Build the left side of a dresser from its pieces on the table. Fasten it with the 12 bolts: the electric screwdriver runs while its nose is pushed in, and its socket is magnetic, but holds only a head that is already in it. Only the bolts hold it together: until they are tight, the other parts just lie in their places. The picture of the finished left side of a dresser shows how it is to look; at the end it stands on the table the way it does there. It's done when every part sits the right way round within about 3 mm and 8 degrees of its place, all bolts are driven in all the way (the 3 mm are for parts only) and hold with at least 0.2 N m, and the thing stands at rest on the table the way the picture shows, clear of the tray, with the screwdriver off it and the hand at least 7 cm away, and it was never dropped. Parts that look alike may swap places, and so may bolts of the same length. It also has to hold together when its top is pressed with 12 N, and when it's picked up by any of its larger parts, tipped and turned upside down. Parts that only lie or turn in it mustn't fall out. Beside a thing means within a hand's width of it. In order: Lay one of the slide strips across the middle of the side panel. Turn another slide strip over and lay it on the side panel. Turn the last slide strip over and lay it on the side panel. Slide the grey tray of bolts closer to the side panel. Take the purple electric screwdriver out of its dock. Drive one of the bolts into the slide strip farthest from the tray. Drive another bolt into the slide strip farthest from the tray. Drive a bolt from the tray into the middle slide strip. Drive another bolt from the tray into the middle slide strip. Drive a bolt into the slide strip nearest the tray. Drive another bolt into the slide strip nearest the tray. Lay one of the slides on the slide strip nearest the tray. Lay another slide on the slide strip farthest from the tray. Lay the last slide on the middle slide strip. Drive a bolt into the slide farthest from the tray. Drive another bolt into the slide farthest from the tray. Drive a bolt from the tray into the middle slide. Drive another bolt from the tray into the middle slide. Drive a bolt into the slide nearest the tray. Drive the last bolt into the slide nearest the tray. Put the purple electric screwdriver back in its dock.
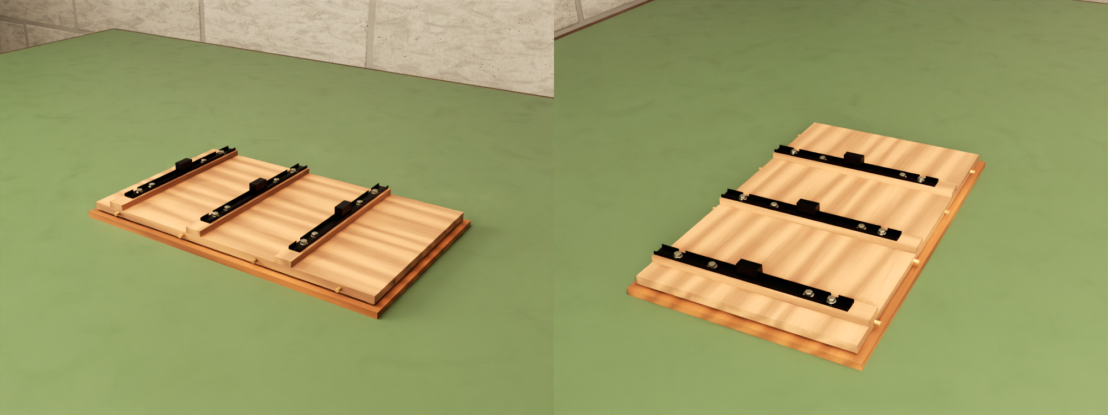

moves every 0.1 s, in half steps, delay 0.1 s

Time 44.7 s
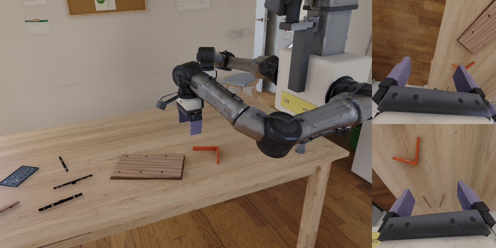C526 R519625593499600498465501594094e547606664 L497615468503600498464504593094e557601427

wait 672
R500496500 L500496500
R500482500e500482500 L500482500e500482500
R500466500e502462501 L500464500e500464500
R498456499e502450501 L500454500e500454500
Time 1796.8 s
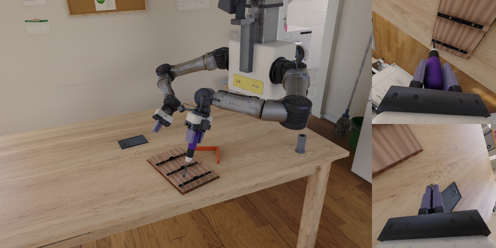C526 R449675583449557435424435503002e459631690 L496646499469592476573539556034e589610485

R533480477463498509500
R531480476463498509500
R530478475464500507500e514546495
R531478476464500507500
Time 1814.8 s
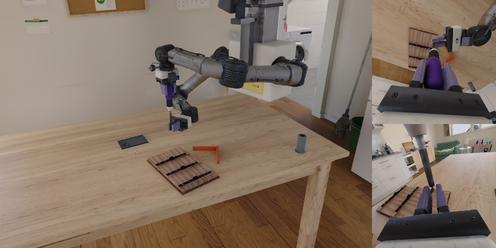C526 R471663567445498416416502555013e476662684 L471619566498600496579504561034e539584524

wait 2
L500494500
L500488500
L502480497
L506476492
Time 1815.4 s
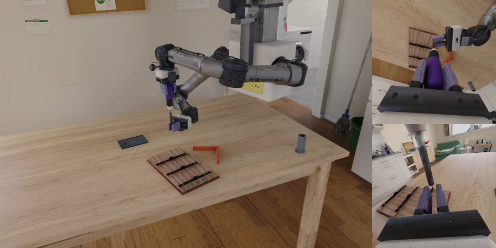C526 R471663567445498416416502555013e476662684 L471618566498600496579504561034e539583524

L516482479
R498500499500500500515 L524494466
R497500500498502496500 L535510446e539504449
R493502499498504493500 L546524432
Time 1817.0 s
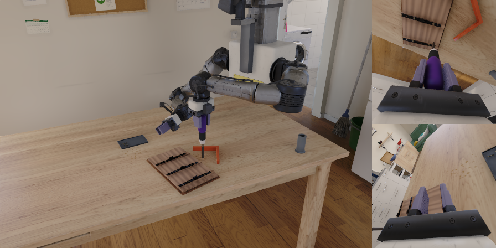C526 R455669570430528434453552571028e477665682 L509640513498600496579504561034e587597486

R472512506493516467500 L519522479
R468512508495518468500 L506512489
R468512508495518468500 L500504497
R472512506493516467500
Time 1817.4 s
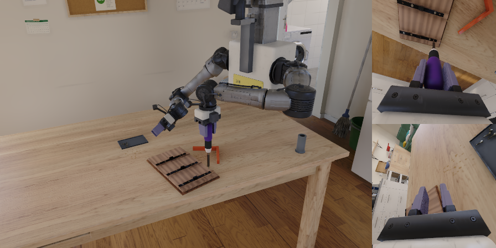C526 R448672572431542441477564573028e477665680 L512644509498600496579504561034e590599485

R474512508493516467500e494496495
R473512509492516468500
R470510509492516468500
R472512506493516467500
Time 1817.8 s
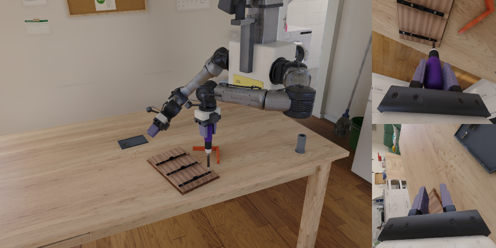C526 R442674573436555446502571570028e476665678 L512644509498600496579504561034e590599485

R474512505493516467500
R471512505495516468500
R471512505495516468500
R474512505493516467500
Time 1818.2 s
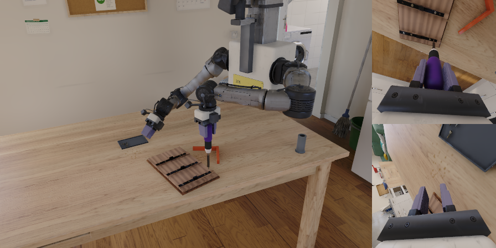C526 R436676574445567451528571565028e476664676 L512644509498600496579504561034e590599485

R476512504493516467500e493494489
R476512504493516467500
R474510505492516468500
R472510504492516468500
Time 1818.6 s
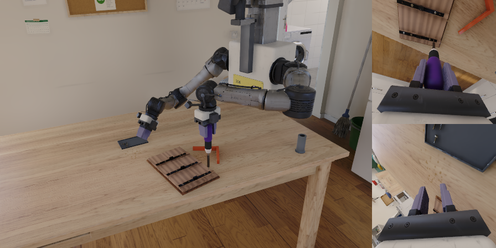C526 R431679575457577452553564556028e475664673 L512644509498600496579504561034e590600485

R474512505495516468500
R472512506495516468500
R472510506493516467500
R475510506493516467500
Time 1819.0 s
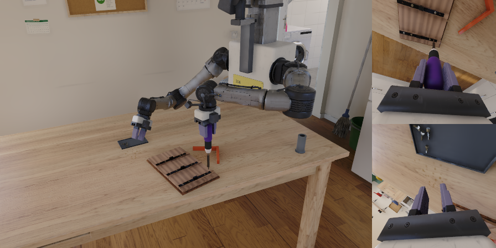C526 R424681576471583453573551546028e474663669 L512644509498600496579504561034e590600485

R476510504493516469500
R475510503492516468500
R473510502493516467500
R472508504493516467500
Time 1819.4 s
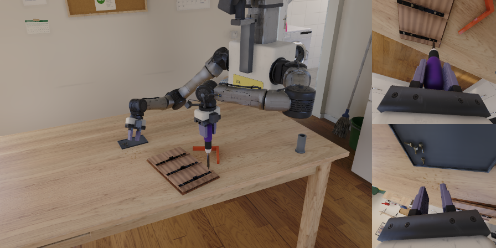C526 R419683577487586450588533534028e473661664 L512644509498600496579504561034e590600485

R472510504495516468500
R474510505495516468500
R476510504495516471500
R479506504494514475500
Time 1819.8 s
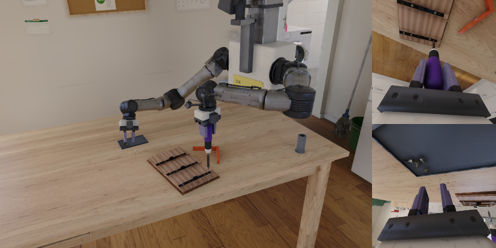C526 R412685578502585447597512521028e471658658 L512644509498600496579504561034e590600485

R485504503495510481500
R489502504497506488500
hold
hold
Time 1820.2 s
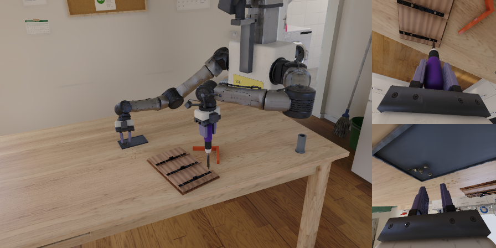C526 R409686579509583444599499515028e470656656 L512644509498600496579504561034e590600485

hold
R498500499
hold
hold
hold
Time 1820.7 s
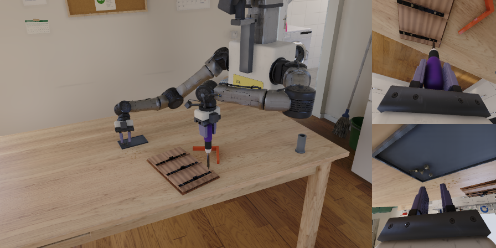C526 R409686579509583445599500515028e470656656 L512644509498600496579504561034e590600485

hold
hold
hold
hold
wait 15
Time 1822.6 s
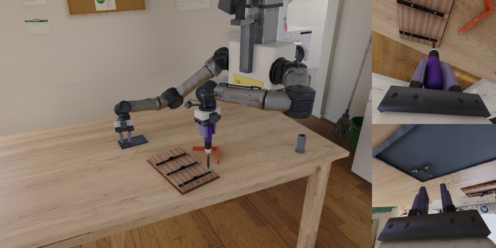C526 R409686579509583445599500515028e470656656 L512644509498600496579504561034e590600485

hold
hold
hold
hold
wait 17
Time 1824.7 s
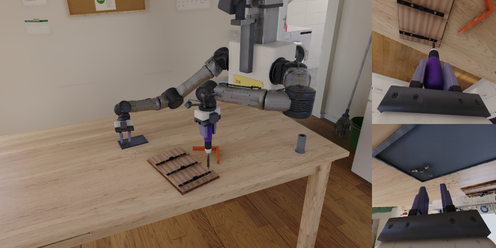C526 R409686579509583445599500515028e470656656 L512644509498600496579504561034e590600485

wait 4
L500500500
L498502499
L498506499
L500508500
L499508502
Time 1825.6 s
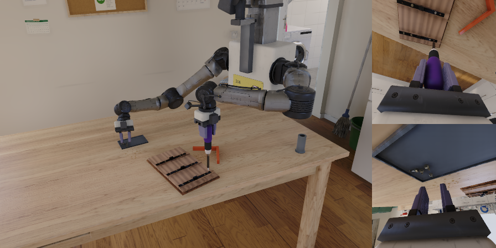C526 R409686579509583445599500515028e470656656 L512646509498600496579504561034e590600485

L497508500
L497508500
L498508499
L498506499
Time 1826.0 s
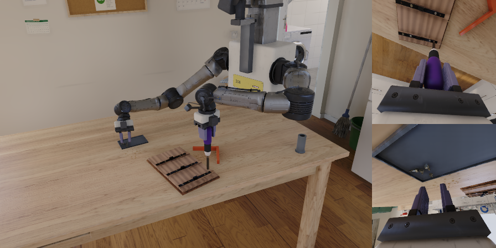C526 R409686579509583445599500515028e470656656 L512648509498600496579504561034e590601485

L498506499
L500506500
L500506500
L500506500
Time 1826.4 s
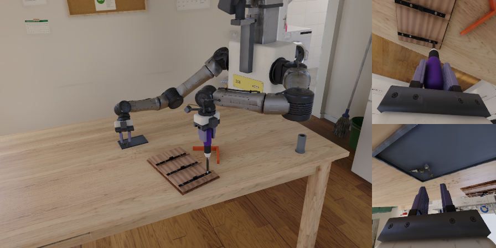C526 R409686579509583445599500515028e470656656 L512650509498600496579504561034e590602485

L500506500
L499504502
L500504500
hold
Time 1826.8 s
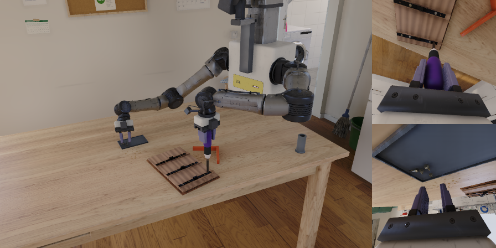C526 R409686579509583445599500515028e470656656 L512651509498600496579504561034e590603485

hold
hold
hold
hold
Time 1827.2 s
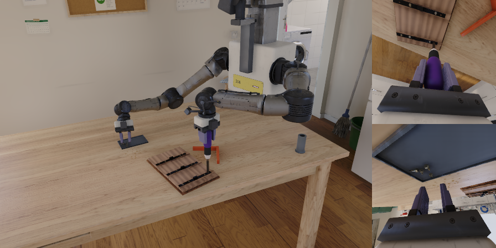C526 R409686579509583445599500515028e470656656 L512652509498600496579504561034e590603485

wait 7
L501496498
hold
L501498498
hold
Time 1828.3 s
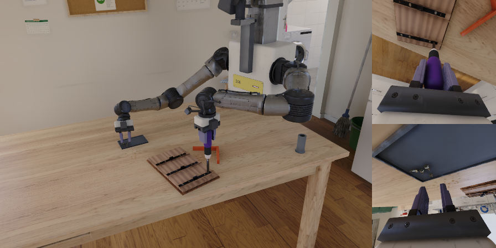C526 R409686579509583445599500515028e470656656 L512651509498600496579504561034e590603485

hold
hold
hold
hold
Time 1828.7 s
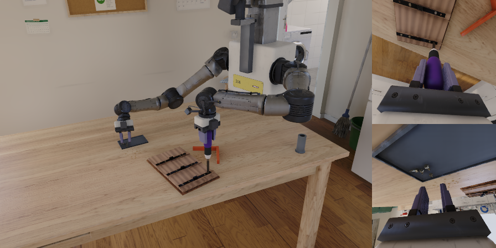C526 R409686579509583445599500515028e470656656 L512651509498600496579504561034e590603485

hold
hold
hold
hold
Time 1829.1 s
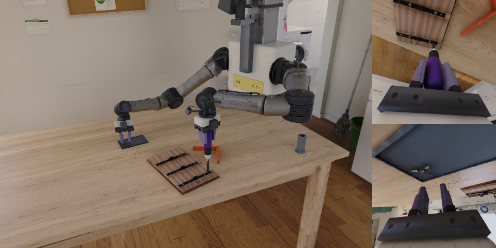C526 R409686579509583445599500515028e470656656 L512651509498600496579504561034e590603485

hold
hold
hold
hold
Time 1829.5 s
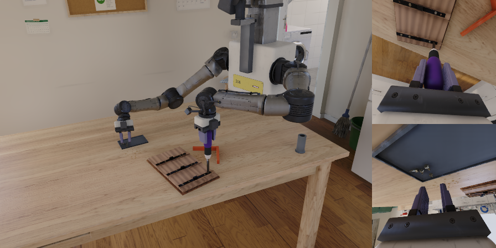C526 R409686579509583445599500515028e470656656 L512651509498600496579504561034e590603485

hold
L500496500
hold
L499498502
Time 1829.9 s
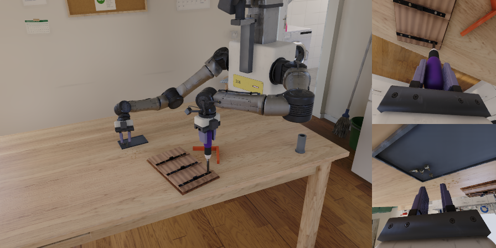C526 R409686579509583445599500515028e470656656 L512651509498600496579504561034e590603485

hold
hold
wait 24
L501498498
hold
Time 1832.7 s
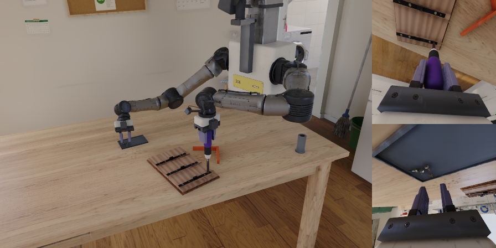C526 R409686579509583445599500515028e470656656 L512651509498600496579504561034e590603485

hold
L500498500
hold
hold
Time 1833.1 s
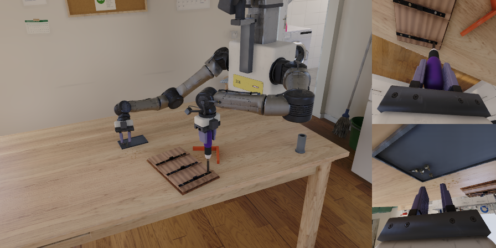C526 R409686579509583445599500515028e470656656 L512651509498600496579504561034e590603485

hold
L500498500
hold
hold
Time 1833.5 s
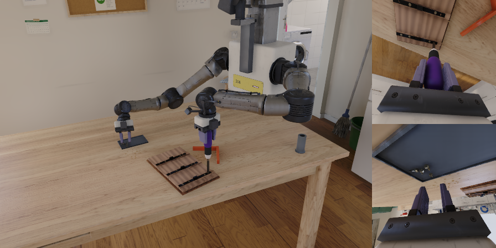C526 R409686579509583445599500515028e470656656 L512651509498600496579504561034e590603485

hold
hold
hold
hold
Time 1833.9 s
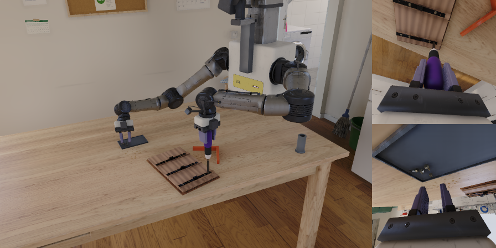C526 R409686579509583445599500515028e470656656 L512651509498600496579504561034e590603485

hold
L500502500
L500508500
L500510500
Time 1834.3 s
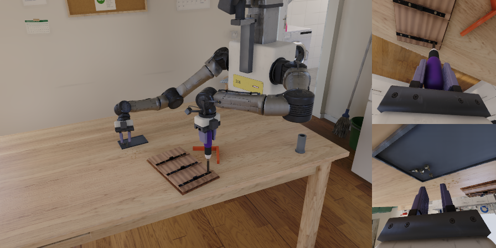C526 R409686579509583445599500515028e470656656 L512652509498600496579504561034e590603485

L500512500
hold
hold
hold
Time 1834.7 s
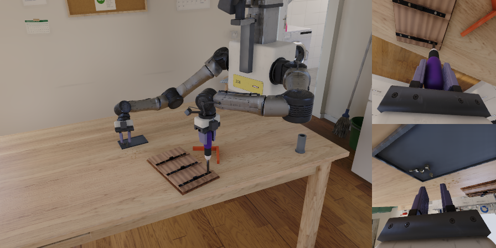C526 R409686579509583445599500515028e470656656 L512652509498600496579504561034e590604485

hold
hold
hold
hold
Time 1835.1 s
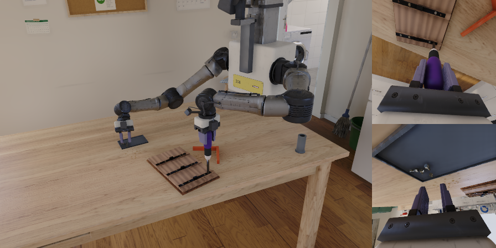C526 R409686579509583445599500515028e470656656 L512653509498600496579504561034e590604485

hold
Le502540501
hold
hold
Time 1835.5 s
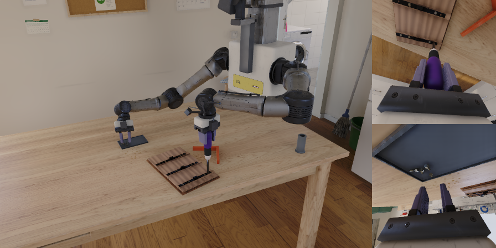C526 R409686579509583445599500515028e470656656 L512653509498600496579504561034e590608485

L501508498
hold
hold
hold
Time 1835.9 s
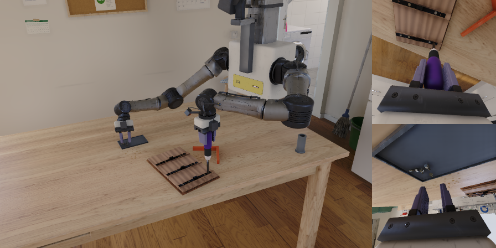C526 R409686579509583445599500515028e470656656 L512653509498600496579504561034e590609485

L502508501
hold
hold
L500510500
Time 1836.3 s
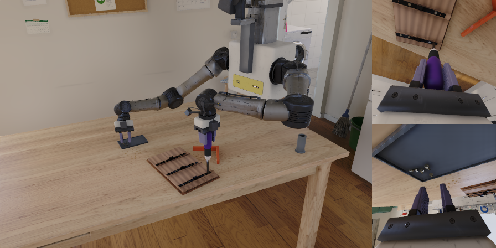C526 R409686579509583445599500515028e470656656 L512653509498600496579504561034e590609485

hold
R502500501500500500480
L502508501
R499504502
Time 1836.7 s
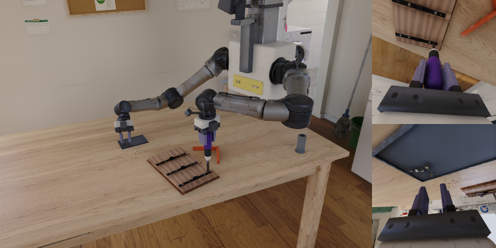C526 R409686579509583445599500515028e470656656 L512653509498600496579504561034e590609485

R499508502 L502510501
R500510500
R502510501
R502510501
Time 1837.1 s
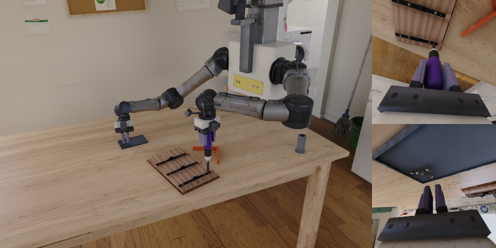C526 R409687579509583444599500515006e470656655 L512653509498600496579504561034e590609485

R502510501
R500508503
R499508502
R500510500
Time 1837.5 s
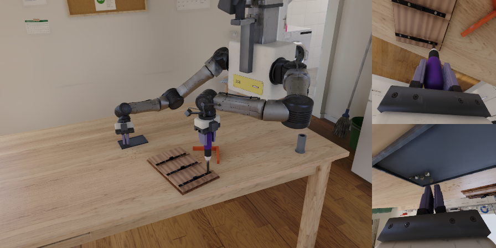C526 R409689579509583444599500515006e470657655 L512654509498600496579504561034e590609485

R500512500 L500510500
R500512500
R499508502
R500508500 L502508501
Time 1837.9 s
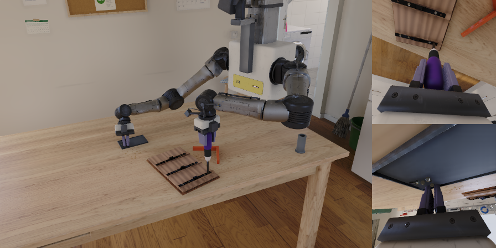C526 R409691579509583444599500515006e470657655 L512654509498600496579504561034e590609485

R500500500
hold
hold
hold
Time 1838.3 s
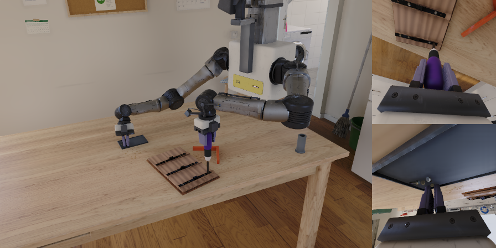C526 R409691579509583445599500515006e470657655 L512654509498600496579504562034e590609485

hold
L502508501500500500500
hold
hold
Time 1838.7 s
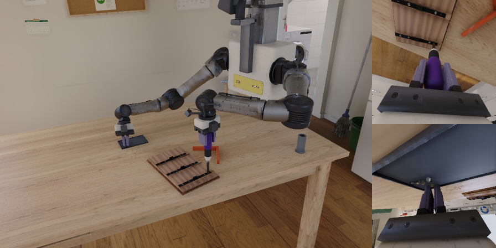C526 R409691579509583445599500515006e470657655 L512654509498600496579504561034e590609485

R502500501500500500497 L502510501
hold
hold
R499500502500500500506
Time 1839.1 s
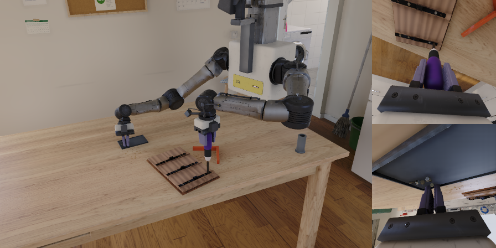C526 R409691579509583444599500515005e471657655 L512654509498600496579504561034e590609485

R499500502500500500506
hold
hold
hold
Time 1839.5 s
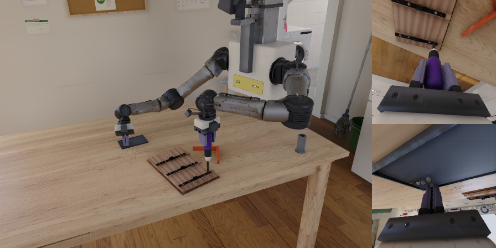C526 R409691579509583444599500515002e470657655 L512654509498600496579504561034e590609485

hold
R502498501
R502492501
R502484501
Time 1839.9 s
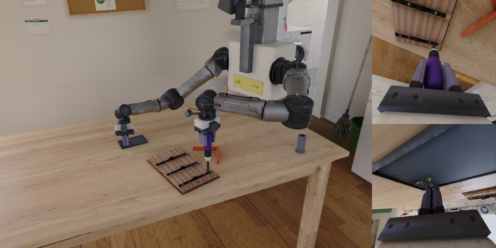C526 R409690579509583444599500515002e470657655 L512654509498600496579504561034e590609485

R503476500
R503468500
R502470501
R502482501
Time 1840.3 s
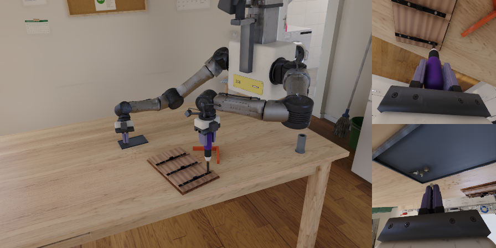C526 R409685579508583444599500515002e470656656 L512654509498600496579504561034e590609485

hold
L502510501
hold
hold
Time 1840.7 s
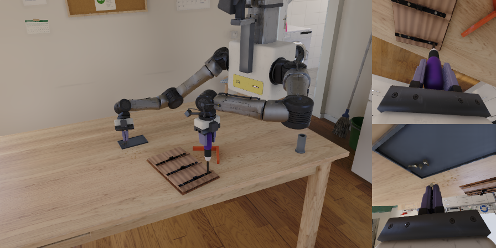C526 R410683579509583444599500515002e470656656 L512654509498600496579504561034e590609485

hold
hold
hold
hold
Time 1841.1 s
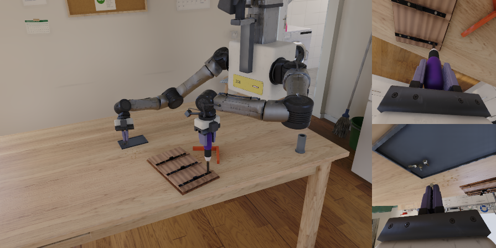C526 R410683579509583444599500515002e470656656 L512654509498600496579504561034e590609485

hold
hold
hold
hold
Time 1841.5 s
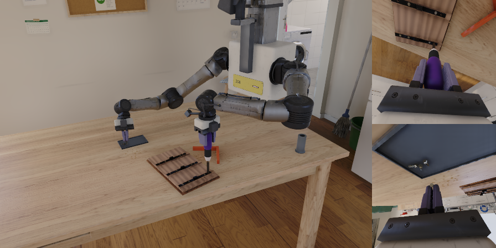C526 R410683579509583444599500515002e470656656 L512654509498600496579504561034e590609485

hold
hold
hold
hold
